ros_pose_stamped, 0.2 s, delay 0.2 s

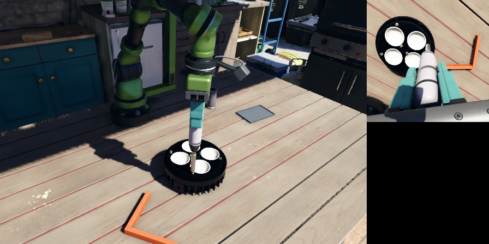R 468 -45 258, 0 0 -100, 71 -71 0, 32. Camera 861 -393 590, -66 51 -55, 59 80 4
pose: {position: {x: 0.4675, y: -0.0450, z: 0.2583}, orientation: {x: -0.924, y: -0.382, z: -0.001, w: 0.002}}
gripper: {position: 0.0323}

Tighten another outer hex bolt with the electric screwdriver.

pose: {position: {x: 0.4675, y: -0.0445, z: 0.2546}, orientation: {x: -0.924, y: -0.382, z: -0.001, w: 0.002}}
gripper: {position: 0.0003}
